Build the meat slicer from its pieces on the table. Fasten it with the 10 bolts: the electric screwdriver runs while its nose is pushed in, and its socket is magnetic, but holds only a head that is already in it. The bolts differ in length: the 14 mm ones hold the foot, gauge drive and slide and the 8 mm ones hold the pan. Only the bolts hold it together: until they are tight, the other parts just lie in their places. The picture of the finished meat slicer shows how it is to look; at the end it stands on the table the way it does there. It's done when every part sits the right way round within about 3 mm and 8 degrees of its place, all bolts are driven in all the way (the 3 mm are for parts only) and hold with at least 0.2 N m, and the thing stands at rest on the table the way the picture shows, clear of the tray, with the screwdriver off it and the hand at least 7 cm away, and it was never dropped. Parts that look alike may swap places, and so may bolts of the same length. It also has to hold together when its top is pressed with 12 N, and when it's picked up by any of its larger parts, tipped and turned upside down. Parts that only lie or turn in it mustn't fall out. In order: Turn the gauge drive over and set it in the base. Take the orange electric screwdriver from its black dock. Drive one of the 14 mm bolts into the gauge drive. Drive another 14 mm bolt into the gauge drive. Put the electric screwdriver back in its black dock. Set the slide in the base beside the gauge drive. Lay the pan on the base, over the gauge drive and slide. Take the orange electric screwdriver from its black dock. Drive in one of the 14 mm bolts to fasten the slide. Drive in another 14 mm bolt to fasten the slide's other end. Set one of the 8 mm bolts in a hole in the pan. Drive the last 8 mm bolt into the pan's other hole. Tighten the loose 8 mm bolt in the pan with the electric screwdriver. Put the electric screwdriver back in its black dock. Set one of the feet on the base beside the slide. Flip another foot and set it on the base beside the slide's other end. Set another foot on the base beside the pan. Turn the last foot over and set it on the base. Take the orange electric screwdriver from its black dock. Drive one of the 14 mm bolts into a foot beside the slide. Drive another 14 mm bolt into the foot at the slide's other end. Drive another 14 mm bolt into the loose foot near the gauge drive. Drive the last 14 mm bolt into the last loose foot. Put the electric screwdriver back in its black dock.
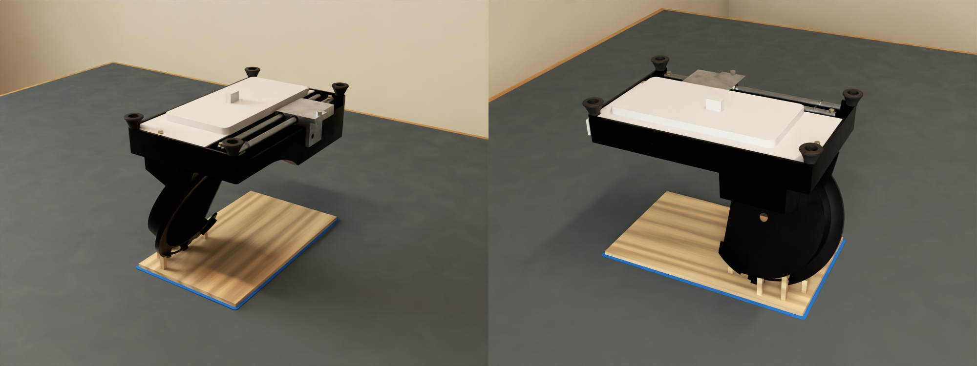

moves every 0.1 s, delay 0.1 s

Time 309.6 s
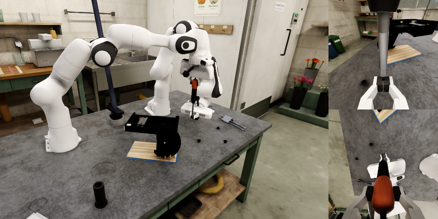C525 R543583515499600499425500566034e426536488 L542634514453515413412500548002e534513580

hold
hold
hold
hold
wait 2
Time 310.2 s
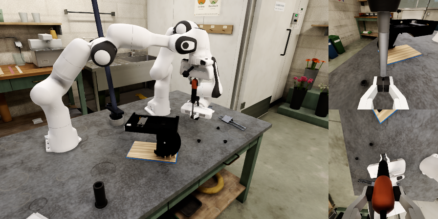C525 R542583515500600499425501566034e425535488 L542634514453515413412500548002e534513580

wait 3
R500500500500496500500
R500499501500491500500
R500499501500488500500
R500499501500486500500
R500499500500486500500
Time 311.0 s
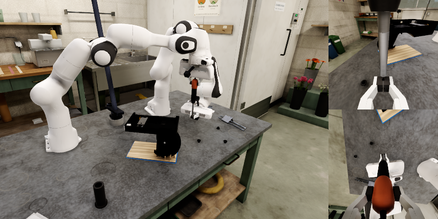C525 R542583515500600498416501555034e425535488 L542634514453515413412500548002e534513580

R501499499501487500500
R500499500501487500500
R500500500500487500500
R500500501500487500500
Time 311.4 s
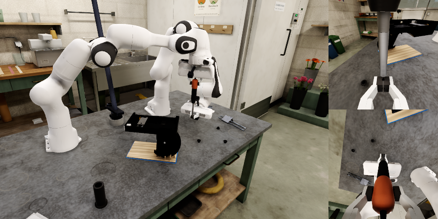C525 R542583515500600498407501537034e426535487 L542634514453515413412500548002e534513580

R500500500501487500500
R500500499501487500500
R500499500500487500500
R500500500500487500500
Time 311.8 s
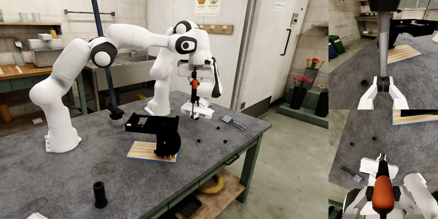C525 R542583515500600499402500517034e426535487 L542634514453515413412500548002e534513580

R500500499501487500500
R501500499501487500500
R501500500500486500500
R500499500500486500500
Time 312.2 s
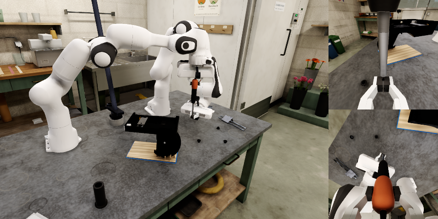C525 R542583514500600499400500497034e426535486 L542634514453515413412500548002e534513580

R500499499500487500500
R500500499500487500500
R500499500500487500500
R499498500500487500500
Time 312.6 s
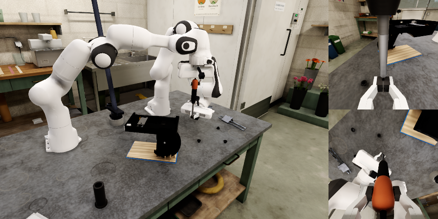C525 R542583514500600499403500477034e426535485 L542634514453515413412500548002e534513580

R500499500500487500500
R500498500500487500500
R500499500500487500500
hold
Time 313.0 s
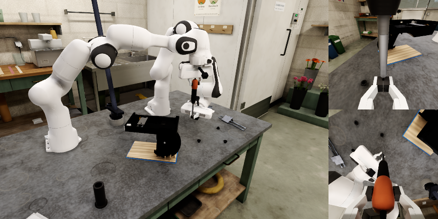C525 R542583514500600499409500458034e426535485 L542634514453515413412500548001e534513580

R500499500500502500500
R500499500500508500500
R500499500500508500500
R500499500500505500500
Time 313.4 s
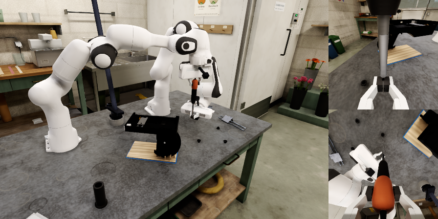C525 R542583514500600499408500461034e426535485 L542634514453515413412500548002e534513580

hold
R500498501
R500497501
hold
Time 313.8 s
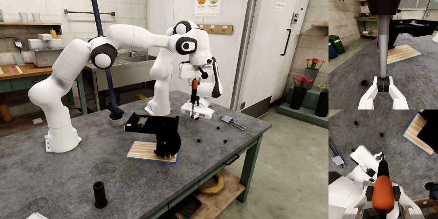C525 R542583514500600499407500463034e426535485 L542634514453515413412500548001e534513580

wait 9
R500500500
R500501500
hold
L500500499500500500514
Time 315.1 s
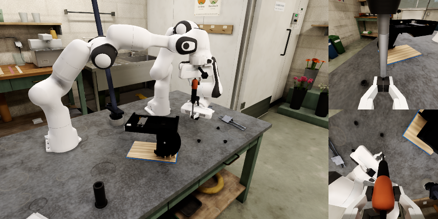C525 R542583514500600499407500463034e426535485 L542634514453515413412500548001e534513580

L500500500500500500508
L500500500
hold
hold
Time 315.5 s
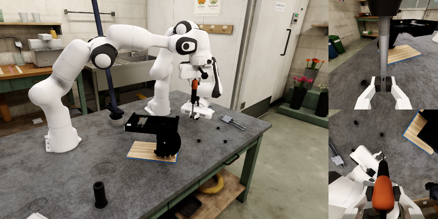C525 R542584514500600499407500463034e426535485 L542634514453515413412500548009e534513580

R500497500
R500496499
R499495500 L500500501
R499494500 L502500504
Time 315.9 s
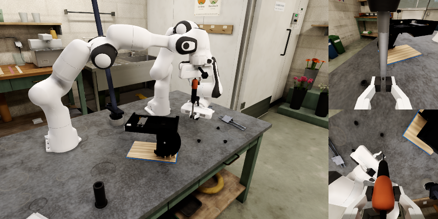C525 R542583514500600499407500463034e426535485 L542634514453515413412500548009e534513580

R500491500 L505500510
R500489499 L508500516
R500489500 L509500519
R501491501 L507499517
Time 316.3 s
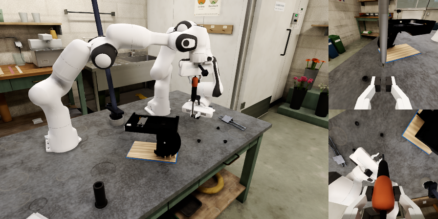C525 R542579514501600499407500463034e426535485 L546634520453515413412500548009e535513582

R501495501 L504499511
hold
hold
hold
hold
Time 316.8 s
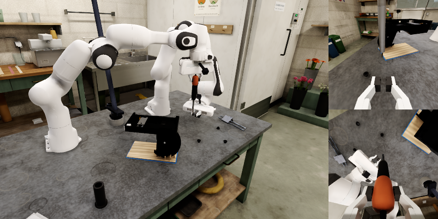C525 R542578514500600499407500463034e427536486 L547634523453515413412500548009e536513584

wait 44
R499498500 L501500500500500499540
R496495499 L502500501501503497540
R491491498499499499500 L505500503502506495540
R483486496497497499500 L508501506503512492540
R475481494496496499500 L511502510504517488539
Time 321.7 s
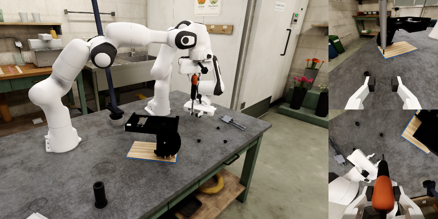C525 R540576514501600498407500462034e422530484 L548634523449519416415504553043e535512584

R466478490496497500500 L514503511504520486500
R460477486496498500500 L515503511504521485500
R457479483 L515504511503522485500
R457482480498500501500 L516504511503523484500
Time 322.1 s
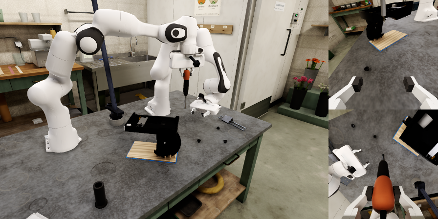C525 R525567510502600492409499458034e405514482 L554635528432535435437517575074e535512583

R458485476 L516503512503524484500
R458487476 L515502512502524485500
R459489475501501501500 L515502512501524485500
R458493474502502501500 L516503512501524485500
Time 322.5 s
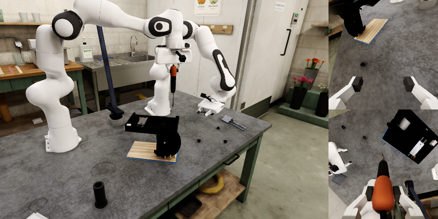C525 R506562501502600491409498458034e385504482 L561637532424552461471526592074e535513581

R456496473502503501500 L516503511501524486500
R455497474503503501500 L515504511500525487500
R457502477503502501500 L514504512500525487500
R462507480503502501500 L514503512499524487500
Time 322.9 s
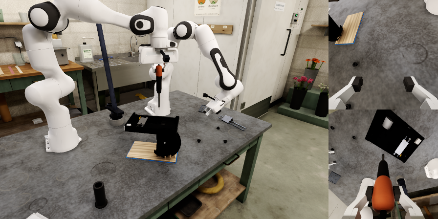C525 R487561491501600496408500462034e364500486 L569638537427567488511529595074e534513579

R472511486502502501500 L515502512499524488500
R483512491502501501500 L517502513499525489500
R492511497 L517503512499526489500
R497507501 L517503512499526489500
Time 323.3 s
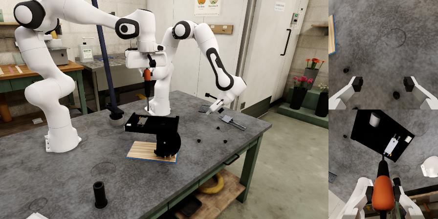C525 R476566486501600499407500463034e356500488 L576639542439578510549527583074e532512577

R500503502 L517503512499526490500
L516504512499526490500
L515504511499527491500
L516502510499527492500
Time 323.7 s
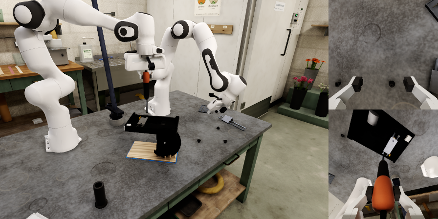C525 R476567487500600499407500463034e357500488 L583640546458586528580520557074e530511577

L516502511499526492500
L515503512500526493500
L515504511500526493500
L516504510500527494500
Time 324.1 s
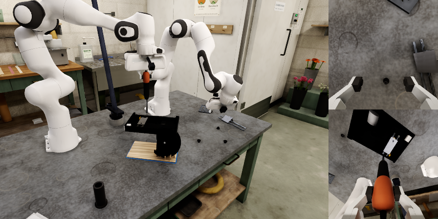C525 R476567487500600499407500463034e357500488 L590641550481590539597512522074e528510578

L516502510500527494500
L516501510500527495500
L516501509500527495500
L515502509501527496500
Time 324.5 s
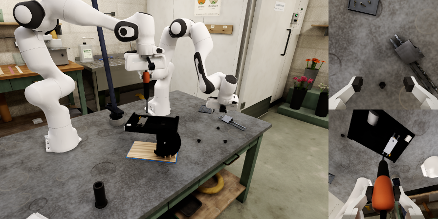C525 R476567487500600499407500463034e357500488 L597642554504591541598504482074e527509579

L515502510501527496500
L515502510501527497500
L514502509502527497500
L514502508502526497500
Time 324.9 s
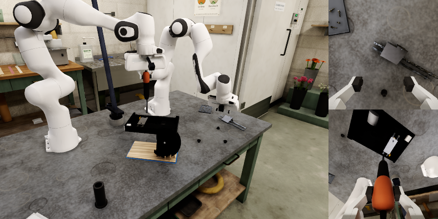C525 R476567487500600499407500463034e357500488 L604643557525590537583500444074e528509581

L514502509502524498500
L513502508502522499500
L510501506502517499500
L507501504501510499500
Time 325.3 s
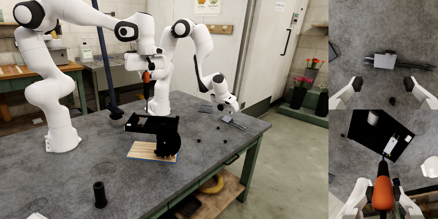C525 R476567487500600499407500463034e357500488 L609643560539588528558500419074e531510583

L504500502500504499500
L501500500500501500500
L500500500
hold
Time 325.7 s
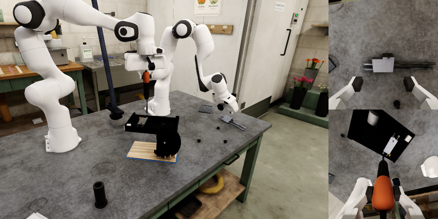C525 R476567487500600499407500463034e357500488 L610643561541587526553500415074e531510583

hold
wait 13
R500500500
R500502500
R500505501
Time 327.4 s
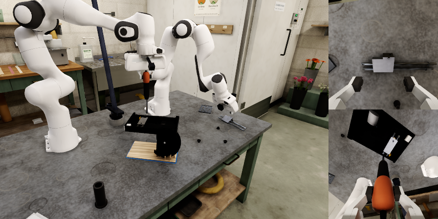C525 R476568487500600499407500463034e357500488 L610643561541587526553500415074e531510583

R500507501
R500506500
R501504500
R501502500
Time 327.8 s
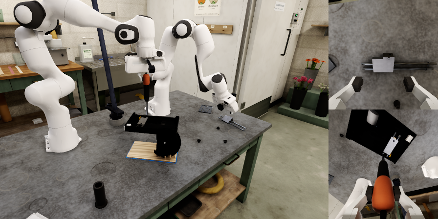C525 R476571487500600499407500463034e357500487 L610643561541587526553500415074e531510583

R500501500
R499501500
R499502500
hold
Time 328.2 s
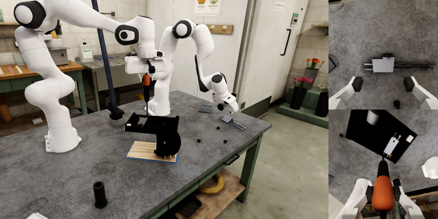C525 R476571487501600499407500463034e357500487 L610643561541587526553500415074e531510583

hold
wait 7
R500501499
R500500499
R499499499
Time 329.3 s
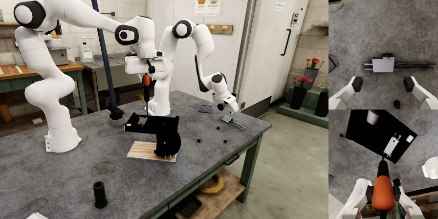C525 R476571487500600500407500463034e357500487 L610643561541587526553500415074e531510583

R499497500
R500497501
hold
hold
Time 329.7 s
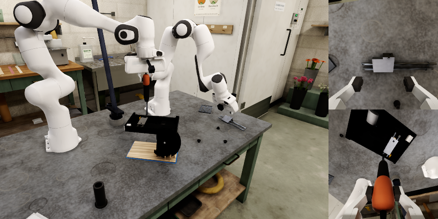C525 R476571487500600499407500463034e357500487 L610643561541587526553500415074e531510583

R500500500
R500501500
R500501500
R500501500
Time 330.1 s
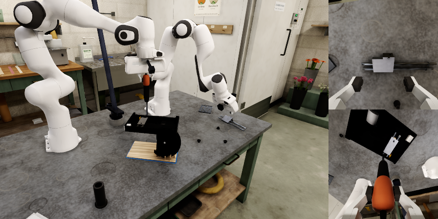C525 R476571487500600499407500463034e357500487 L610643561541587526553500415074e531510583

hold
R500500500
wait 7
R500500500
R500501500
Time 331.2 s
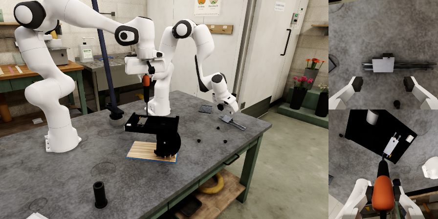C525 R476572487500600499407500463034e357500487 L610643561541587526553500415074e531510583

R500503500
R500504500
R500505500
R500504500
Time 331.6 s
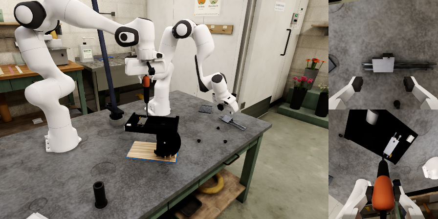C525 R476573487500600499407500463034e358500487 L610643561541587526553500415074e531510583

R500505500
hold
hold
hold
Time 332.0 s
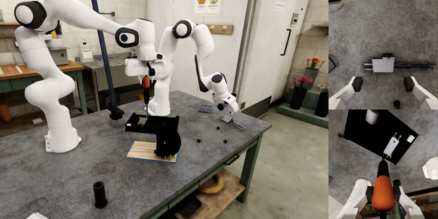C525 R476574487500600499407500463034e358500487 L610643561541587526553500415074e531510583

R500504500
hold
hold
hold
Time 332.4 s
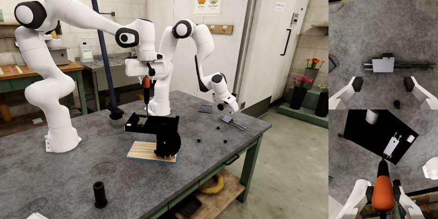C525 R476574487500600499407500463034e358500487 L610643561541587526553500415074e531510583

hold
R499503500
hold
hold
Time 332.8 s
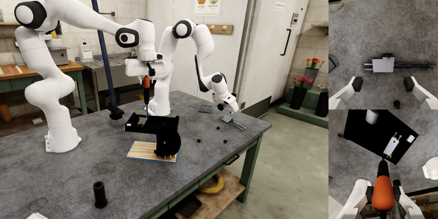C525 R476574487500600499407500463034e358500487 L610643561541587526553500415074e531510583

R499504500
hold
R500504500
R500504500
